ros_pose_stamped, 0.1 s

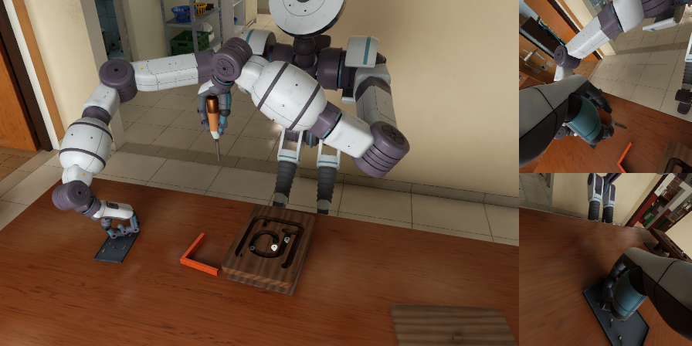R 648 -503 3, 0 0 -100, -62 78 0, 0, tips 24 49 133, 28 67 136, 9 54 92. L 520 -190 396, 10 -1 -99, 57 82 5, 24, tips 21 -33 153, 34 -77 154, 8 -78 154. Base. Camera 1540 242 971, -79 -23 -56, -27 96 -2
right_pose: {position: {x: 0.6481, y: -0.5033, z: 0.0028}, orientation: {x: 0.330, y: -0.944, z: 0.000, w: 0.001}}
right_gripper: {position: 0.0000}
right_thumb: {thumb_x: 0.0243, thumb_y: 0.0494, thumb_z: 0.1334}
right_index: {index_x: 0.0275, index_y: 0.0668, index_z: 0.1357}
right_middle: {middle_x: 0.0088, middle_y: 0.0544, middle_z: 0.0923}
left_pose: {position: {x: 0.5197, y: -0.1899, z: 0.3957}, orientation: {x: 0.302, y: 0.952, z: 0.008, w: 0.050}}
left_gripper: {position: 0.0240}
left_thumb: {thumb_x: 0.0211, thumb_y: -0.0331, thumb_z: 0.1528}
left_index: {index_x: 0.0340, index_y: -0.0767, index_z: 0.1541}
left_middle: {middle_x: 0.0082, middle_y: -0.0782, middle_z: 0.1538}
base: {forward: 0.0000, left: 0.0000, turn_left: 0.000}

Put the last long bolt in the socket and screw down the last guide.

right_pose: {position: {x: 0.6482, y: -0.5033, z: 0.0016}, orientation: {x: 0.330, y: -0.944, z: 0.000, w: 0.001}}
right_thumb: {thumb_x: 0.0243, thumb_y: 0.0524, thumb_z: 0.1314}
right_index: {index_x: 0.0275, index_y: 0.0638, index_z: 0.1337}
right_middle: {middle_x: 0.0088, middle_y: 0.0544, middle_z: 0.0903}
left_pose: {position: {x: 0.5195, y: -0.1898, z: 0.3968}, orientation: {x: 0.302, y: 0.952, z: 0.008, w: 0.050}}
left_gripper: {position: 0.0091}
left_thumb: {thumb_x: 0.0221, thumb_y: -0.0601, thumb_z: 0.1440}
left_index: {index_x: 0.0319, index_y: -0.0645, index_z: 0.1495}
left_middle: {middle_x: 0.0079, middle_y: -0.0644, middle_z: 0.1479}
base: {forward: 0.0001, left: 0.0000, turn_left: 0.000}
